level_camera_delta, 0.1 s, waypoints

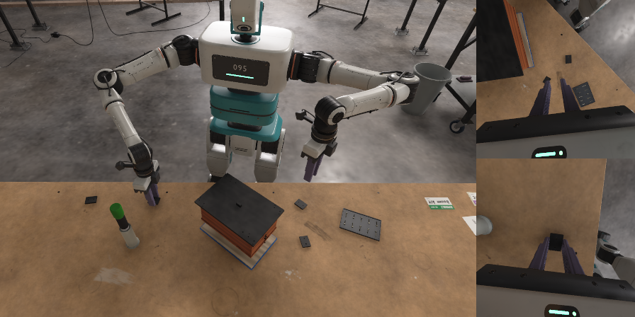R -319 980 704, 0 100 -1, 18 0 98, 31. L 250 729 629, 0 100 0, 64 0 77, 24. Base. Camera 1767, 1 72 69, 100 -2 0

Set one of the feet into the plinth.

R538445497500500500490 L500500500501499499500 B500500500
